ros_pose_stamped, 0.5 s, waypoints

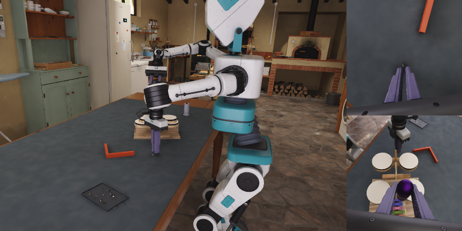R 509 -118 1003, -13 59 -79, 98 21 0, 35. L 386 173 784, -1 0 -100, 83 -55 0, 9. Base. Camera -5 1240 1311, 27 -92 -29, -96 -29 4
right_pose: {position: {x: 0.5090, y: -0.1185, z: 1.0028}, orientation: {x: -0.596, y: -0.736, z: -0.201, w: 0.249}}
right_gripper: {position: 0.0348}
left_pose: {position: {x: 0.3865, y: 0.1729, z: 0.7836}, orientation: {x: -0.881, y: -0.474, z: 0.003, w: 0.000}}
left_gripper: {position: 0.0090}
base: {forward: 0.0000, left: 0.0000, turn_left: 0.000}

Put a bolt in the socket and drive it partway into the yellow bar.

right_pose: {position: {x: 0.5089, y: -0.1184, z: 1.0042}, orientation: {x: -0.596, y: -0.737, z: -0.202, w: 0.245}}
right_gripper: {position: 0.0250}
left_pose: {position: {x: 0.3864, y: 0.1759, z: 0.7718}, orientation: {x: -0.898, y: -0.441, z: 0.003, w: 0.001}}
left_gripper: {position: 0.0190}
base: {forward: -0.0005, left: 0.0000, turn_left: 0.000}
